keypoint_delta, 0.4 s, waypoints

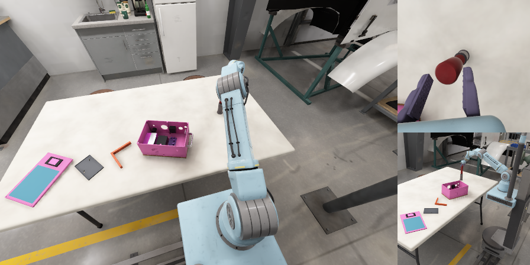R 189 579 849, -6 90 42, 99 0 14, 48. Base. Camera 1566, 0 78 63, 100 0 0

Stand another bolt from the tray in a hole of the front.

R500480495499499500499500500 B500500500
